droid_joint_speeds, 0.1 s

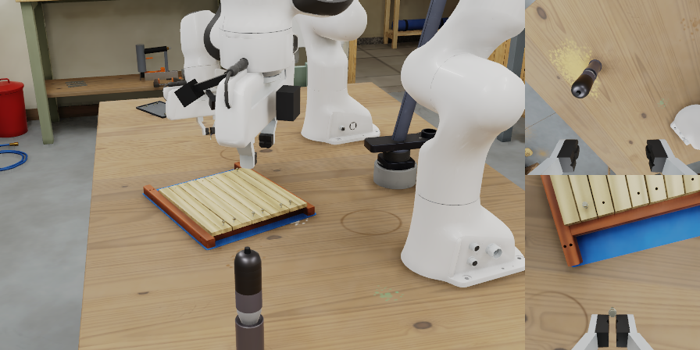R joints 16 4 10 156 48 21 -117, 415 -194 100, -3 29 -96, 99 13 0, 6. L joints -7 -23 -17 142 -7 61 -50, 438 542 330, 0 0 -100, -50 -86 0, 60. Camera 587 1299 625, -18 -90 -40, -98 21 -2

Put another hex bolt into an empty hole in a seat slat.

[0.09, 0.24, 0.30, -0.30, 0.77, 0.26, -0.77, 1.00, 0.00, 0.00, 0.00, 0.00, 0.00, 0.00, 0.00, 0.25]
